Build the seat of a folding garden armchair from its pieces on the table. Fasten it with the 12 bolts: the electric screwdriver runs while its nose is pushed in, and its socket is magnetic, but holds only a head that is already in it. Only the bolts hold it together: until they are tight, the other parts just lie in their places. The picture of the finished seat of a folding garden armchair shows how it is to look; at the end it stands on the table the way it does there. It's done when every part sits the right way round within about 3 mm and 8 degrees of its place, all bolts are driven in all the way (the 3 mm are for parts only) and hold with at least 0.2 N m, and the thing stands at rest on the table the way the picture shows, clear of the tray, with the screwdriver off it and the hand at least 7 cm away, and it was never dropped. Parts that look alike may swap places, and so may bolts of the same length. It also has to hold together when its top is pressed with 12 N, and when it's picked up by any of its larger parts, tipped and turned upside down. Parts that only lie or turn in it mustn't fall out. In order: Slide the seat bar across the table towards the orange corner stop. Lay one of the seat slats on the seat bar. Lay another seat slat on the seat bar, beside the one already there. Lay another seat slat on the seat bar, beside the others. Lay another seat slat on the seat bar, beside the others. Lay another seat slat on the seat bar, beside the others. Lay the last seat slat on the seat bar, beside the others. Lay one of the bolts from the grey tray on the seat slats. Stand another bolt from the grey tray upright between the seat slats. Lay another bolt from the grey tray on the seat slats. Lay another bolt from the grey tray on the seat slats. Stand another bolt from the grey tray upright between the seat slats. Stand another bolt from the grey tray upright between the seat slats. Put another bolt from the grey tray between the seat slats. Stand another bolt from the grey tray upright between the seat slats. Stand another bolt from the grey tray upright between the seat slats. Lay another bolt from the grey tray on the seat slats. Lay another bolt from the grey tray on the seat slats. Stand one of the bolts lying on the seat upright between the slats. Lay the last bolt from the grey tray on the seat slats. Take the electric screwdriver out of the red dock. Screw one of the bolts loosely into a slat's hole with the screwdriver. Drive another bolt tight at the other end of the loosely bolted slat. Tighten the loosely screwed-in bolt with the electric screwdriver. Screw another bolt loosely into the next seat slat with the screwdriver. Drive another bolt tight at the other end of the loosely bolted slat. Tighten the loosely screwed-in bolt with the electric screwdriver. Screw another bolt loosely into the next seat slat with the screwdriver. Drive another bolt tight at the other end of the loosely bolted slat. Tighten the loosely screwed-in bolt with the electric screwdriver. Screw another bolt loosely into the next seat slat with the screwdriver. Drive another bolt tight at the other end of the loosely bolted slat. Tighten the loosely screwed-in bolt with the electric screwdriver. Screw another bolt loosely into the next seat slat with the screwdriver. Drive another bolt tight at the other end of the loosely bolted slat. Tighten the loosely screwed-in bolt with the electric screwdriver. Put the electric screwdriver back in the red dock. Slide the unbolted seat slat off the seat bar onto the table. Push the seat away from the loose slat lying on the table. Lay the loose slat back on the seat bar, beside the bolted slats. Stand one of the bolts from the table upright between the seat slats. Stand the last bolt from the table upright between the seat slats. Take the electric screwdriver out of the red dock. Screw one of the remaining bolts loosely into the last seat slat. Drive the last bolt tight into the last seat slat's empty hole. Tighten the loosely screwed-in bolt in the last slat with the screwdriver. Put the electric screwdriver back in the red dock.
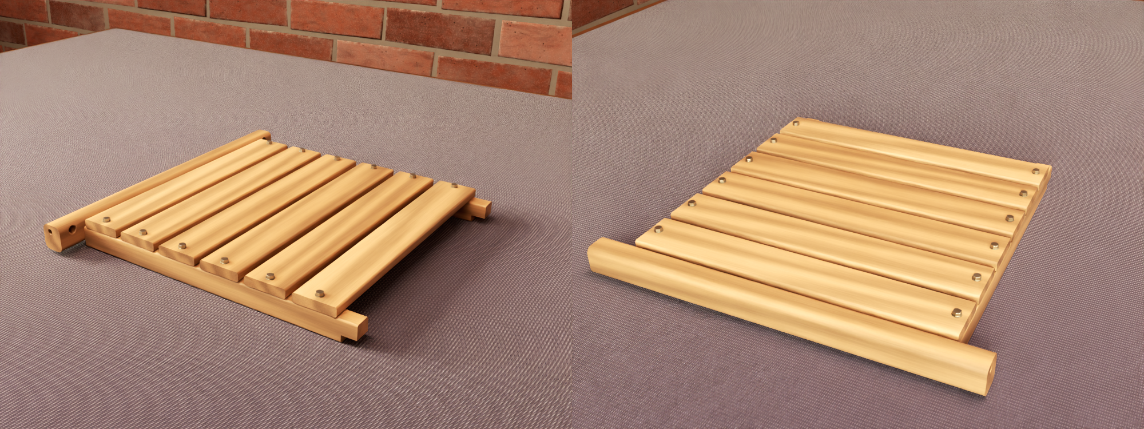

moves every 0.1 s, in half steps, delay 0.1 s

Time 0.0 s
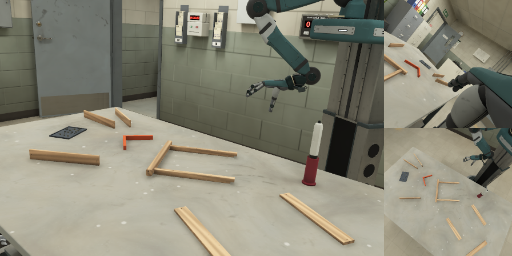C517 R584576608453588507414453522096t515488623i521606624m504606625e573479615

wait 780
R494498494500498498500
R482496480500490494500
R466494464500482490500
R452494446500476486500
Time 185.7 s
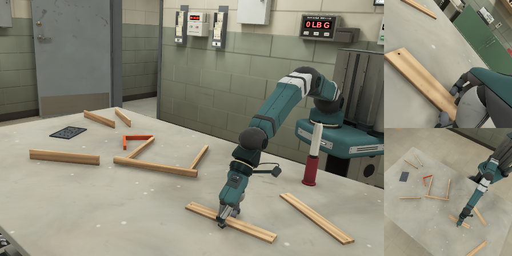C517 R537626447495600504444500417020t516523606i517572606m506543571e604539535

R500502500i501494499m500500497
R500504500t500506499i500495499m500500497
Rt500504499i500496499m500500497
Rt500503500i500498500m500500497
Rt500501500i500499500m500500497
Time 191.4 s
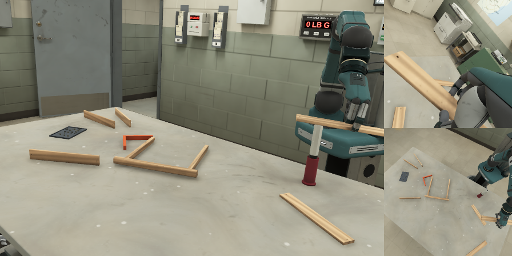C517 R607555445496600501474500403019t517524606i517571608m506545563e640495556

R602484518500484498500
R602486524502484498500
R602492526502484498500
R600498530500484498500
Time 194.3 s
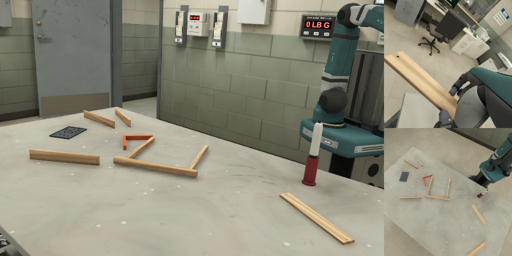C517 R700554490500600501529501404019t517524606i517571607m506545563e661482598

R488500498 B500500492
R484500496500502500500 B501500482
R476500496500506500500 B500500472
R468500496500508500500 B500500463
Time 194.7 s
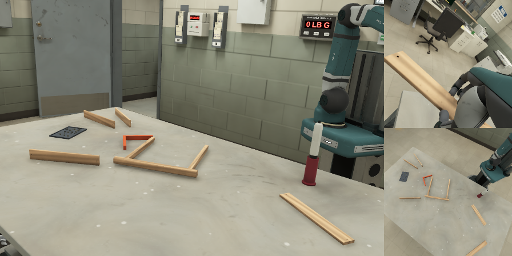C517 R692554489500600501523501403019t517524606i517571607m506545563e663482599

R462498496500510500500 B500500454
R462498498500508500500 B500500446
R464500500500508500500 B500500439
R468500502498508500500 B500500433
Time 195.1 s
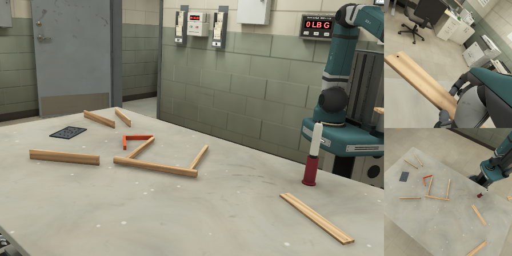C517 R668554488500600501502501400019t517524606i517571607m506545563e662482603

R470498502498508500500 B500500427
R474498504500506502500 B500500422
R476500506502504502500 B500500419
R480500506500504500500 B500500416
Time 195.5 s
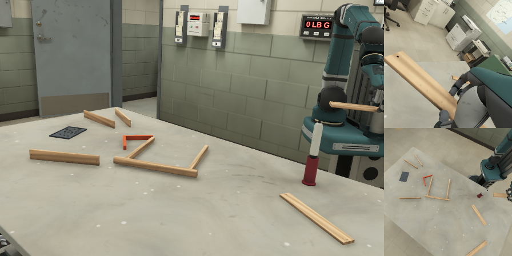C517 R641554493500600501480500402019t517524606i517571607m506545563e661482606

R484500506500504500500t501510498 B500500414
R490500504 B500500414
R494500502 B500500415
Ri501490495 B500500417
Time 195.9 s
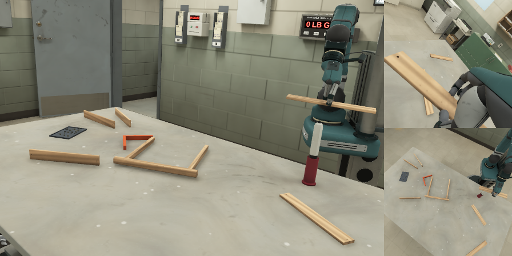C517 R612554506500600501454501411019t517524607i517571607m506545563e662482610

R502498500 B500500420
R506498496 B500500424
R510500492500498500500 B500500429
R512500488500496500500t500510497 B500500435
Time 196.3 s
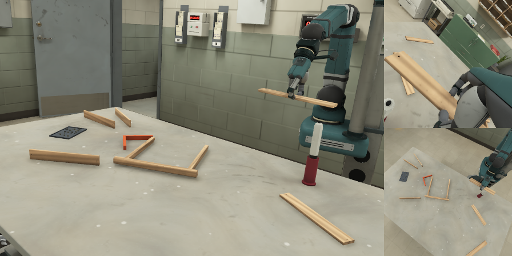C517 R592554523500600501436501423019t517524607i517571607m506545563e663482613

R516500484500494502500 B500500442
R518498482500494502500 B500500450
R518498480500494500500 B500500458
R520500476500494500500i502490496 B500500467
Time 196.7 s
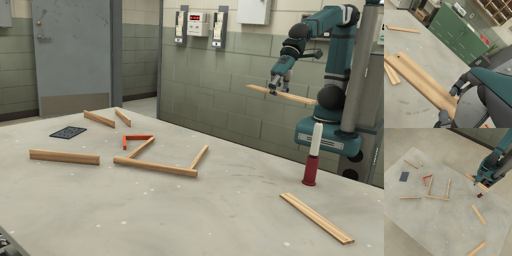C517 R582554534500600500427500432019t517524607i517571607m506545563e664482615

R522500472500492500500 B500500476
R524500472500492500500 B500500486
R524498470500490500500 B501500494
R522500472500492500500 B505500499
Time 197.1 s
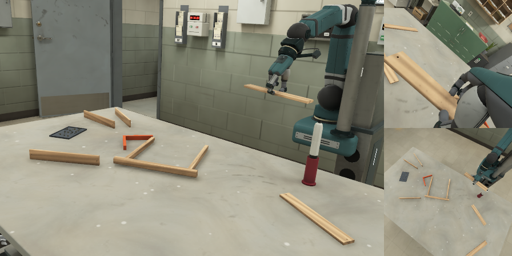C517 R582554534500600501427500431019t517524607i517571607m506545563e664482615

R518500478500494500500 B512500501
R512500486498496500500 B521500501
B530500501
R502500496 B537500502
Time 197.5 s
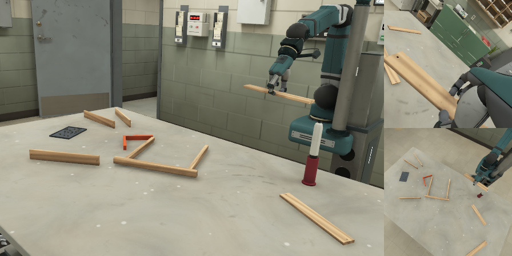C517 R581554535500600500430500429019t517524607i517571607m506545563e660482618

R502500498 B544500502
B551500502
B557500501
B562500502
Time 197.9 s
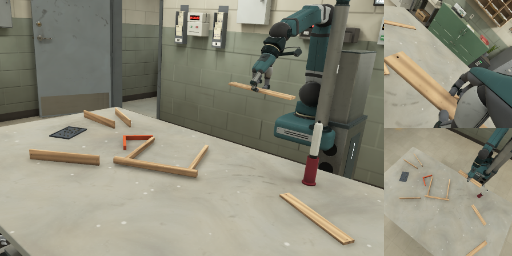C517 R565554548500600500430500429019t517524607i517571607m506545563e643482633

B566500502
B569500502
B572500502
B574500502
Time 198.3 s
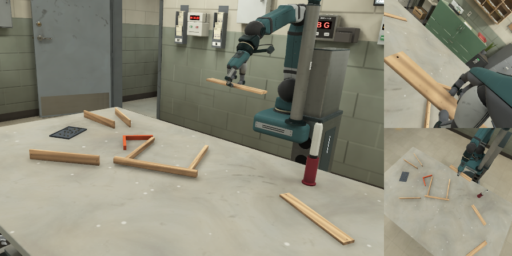C517 R544554567500600500430500428019t517524607i517571607m506545563e621482652

B575500502
R500500500 B575501502
R502500498502498500500 B574501503
B572500501
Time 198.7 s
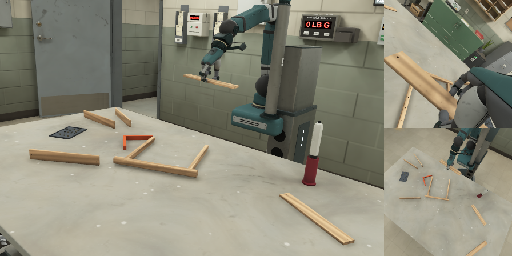C517 R524554584500600500431500428019t517524607i517571607m506545563e603482667

R498498502500500500500 B569500500
B564500501
R502500500 B559500502
R502500498 B554500501
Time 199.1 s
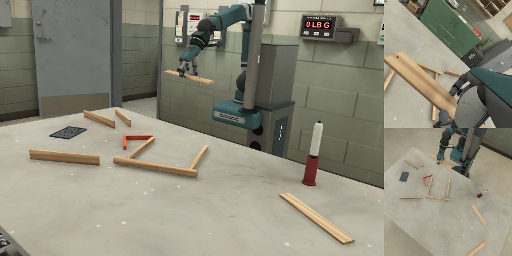C517 R502554602500600500431500427019t517524607i517571607m506545563e581482685

B549500502
B542500501
B534500501
B526500501
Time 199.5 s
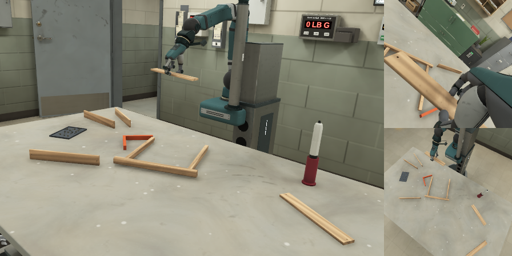C517 R488554614500600500432500427019t517524607i517571607m506545563e566482699

B518500501
R500500502 B510500500
R502500500 B503500504
R508500492500498500500 B500500517
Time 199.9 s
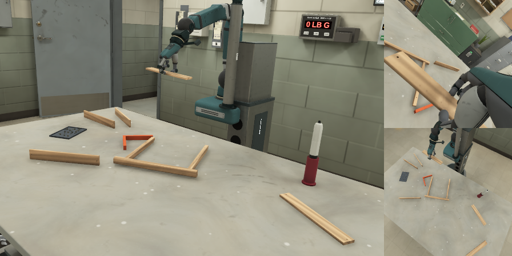C517 R483554618500600500432500427019t517524607i517571607m506545563e559482704

R520498478500494500500 B499500535
R534500464500488500500 B500500551
R542500460500486500500t500510496 B500500562
R540500466500488500500 B500500568
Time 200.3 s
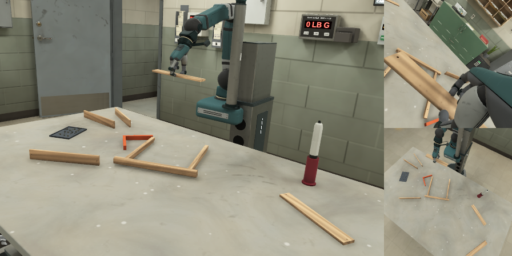C517 R501554602500600501448500415019t517524607i517571607m506545563e558482701

R530498478500492500500 B500500567
B500500560
R496498504500502500500 B500500547
R478500514500508500500 B500500531
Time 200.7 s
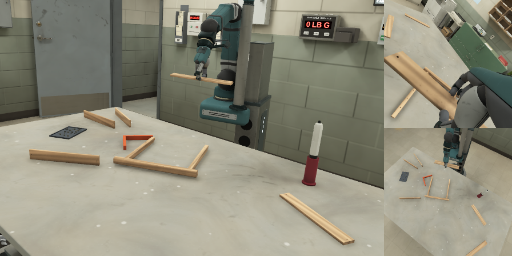C517 R520554589500600501465501406019t517524606i517571607m506545563e557482698

R460500522500512500500 B500500513
R450500526500514500500
R454498524500512500500
R468498518500508500500
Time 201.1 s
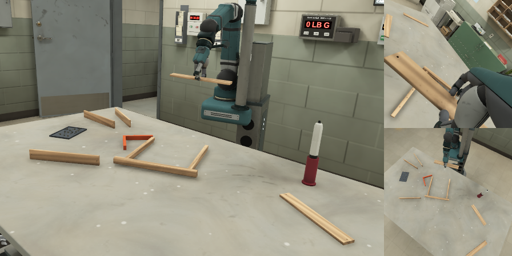C517 R516554592500600501461501408019t517525606i517571607m506545563e557482699

R482500510
R492500506
hold
R498500502500500500500
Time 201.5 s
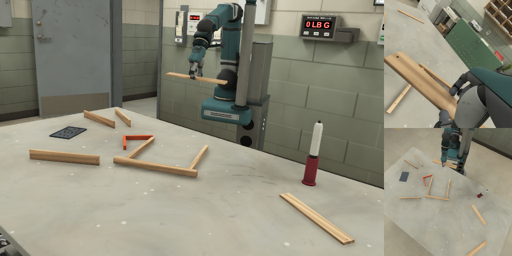C517 R513554594500600501459501409019t517525606i517571607m506545563e557482699

hold
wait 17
R496508492
R486524478500498502500
R476542460
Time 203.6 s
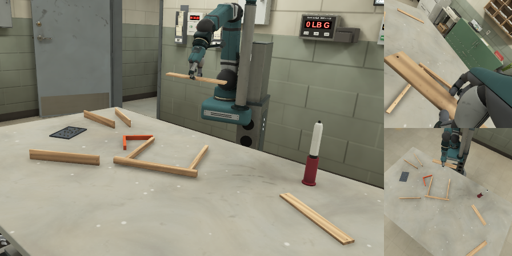C517 R513554593500600501459501409019t517525606i517571607m506545563e557482699

R468552446502496504500
R466562436502494504500
R466568432500494504500t500509497
R466572432500494504500
